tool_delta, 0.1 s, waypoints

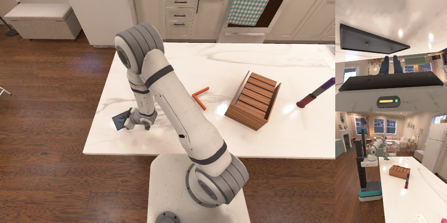R -264 720 398, -78 57 24, -28 2 -96, 12. Base. Head 0 58. Camera 759, 0 85 53, 100 0 0

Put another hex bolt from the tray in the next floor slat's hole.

R505503507500500500500 B500500500
